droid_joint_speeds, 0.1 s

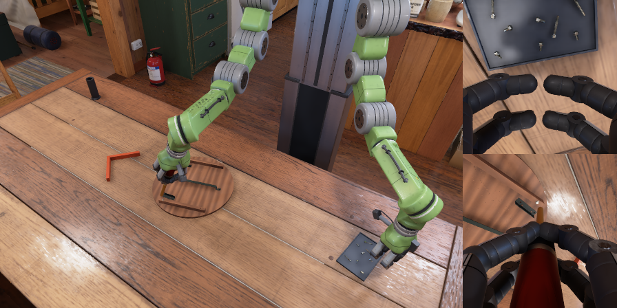R joints -10 23 39 35 22 -127 82, 612 -200 941, -1 -38 -92, 86 -47 19, 0, tips 19 -6 146, 18 6 145, -18 9 146, -18 -11 146. L joints 38 -3 50 45 36 -111 -26, 435 472 830, 0 0 -100, -92 40 -1, 4, tips 18 10 131, 18 -10 131, -18 -11 131, -18 11 131. Torso joints 782. Base. Camera 1107 384 1710, -61 -42 -68, -56 83 0

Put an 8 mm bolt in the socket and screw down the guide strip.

[0.00, 0.00, 0.00, 0.00, 0.00, 0.00, 0.00, 1.00, 0.000, 0.000, 0.000, 0.000, 0.000, 0.000, 0.000, 0.000, 0.000, 0.000, 0.000, 0.000, 0.00, 0.03, -0.04, -0.02, -0.02, 0.04, -0.02, 0.97, 0.000, 0.000, 0.000, 0.000, 0.000, 0.000, 0.000, 0.000, 0.000, 0.000, 0.000, 0.000, 0.000, 0.000, 0.000, 0.00]
